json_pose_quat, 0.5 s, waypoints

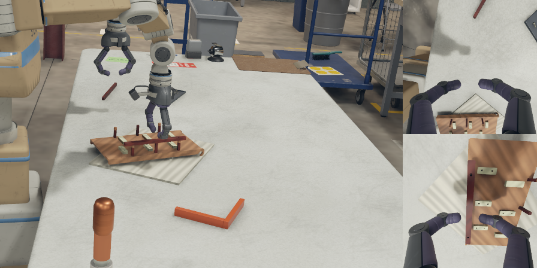R 428 -90 80, 0 0 -100, -21 98 0, 30, tips 0 -23 130, 0 23 130. L 371 293 131, 0 0 -100, 98 21 1, 29, tips 0 23 130, 0 -23 130. Base. Camera 27 -1711 739, 29 89 -36, 96 -27 9
{"right": {"position": [0.428, -0.090, 0.080], "rotation": [0.002, -0.105, 0.994, 0.000], "gripper": 0.030, "thumb": [0.000, -0.023, 0.130], "index": [0.000, 0.023, 0.130]}, "left": {"position": [0.371, 0.293, 0.131], "rotation": [0.002, 0.627, 0.779, 0.002], "gripper": 0.029, "thumb": [0.000, 0.023, 0.130], "index": [0.000, -0.023, 0.130]}, "base": [0.000, 0.000, 0.000]}

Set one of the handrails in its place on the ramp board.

{"right": {"position": [0.427, -0.090, 0.093], "rotation": [-0.003, -0.104, 0.995, -0.001], "thumb": [0.000, -0.024, 0.130]}, "left": {"rotation": [-0.002, 0.623, 0.782, 0.002], "index": [0.000, -0.022, 0.130]}}
